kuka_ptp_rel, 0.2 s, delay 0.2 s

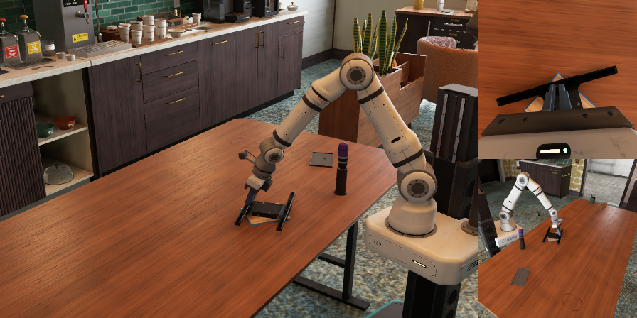R joints 51 27 117 -28 17 40, 375 -443 49, 11 -37 -92, -91 -41 5, 6. Torso joints 380. Base. Camera 1498 866 930, -59 -71 -39, -77 64 0

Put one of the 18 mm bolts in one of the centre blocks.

PTP_REL {A1 0.26, A2 -0.12, A3 0.04, A4 0.35, A5 -0.01, A6 -0.59}
GRIP(0.1)
